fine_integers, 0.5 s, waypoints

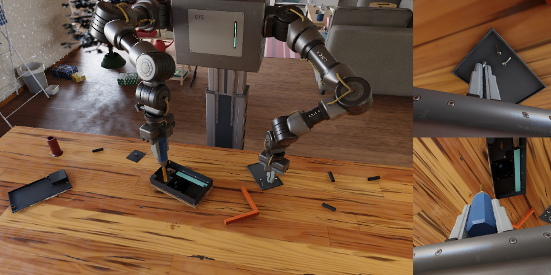R 580 -60 275, 0 -1 -100, -97 26 0, 34. L 353 295 15, 0 0 -100, -41 -91 0, 3. Base. Camera 1221 291 892, -75 -23 -62, -28 96 -2
58017,-6033,27504,19080,-24857,35,3422,35270,29473,1499,-30720,6569,13,255,0,0,0

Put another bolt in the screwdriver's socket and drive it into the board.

58003,-6017,27615,19081,-24857,33,0,35306,29487,1382,-30735,6583,23,0,0,3,2
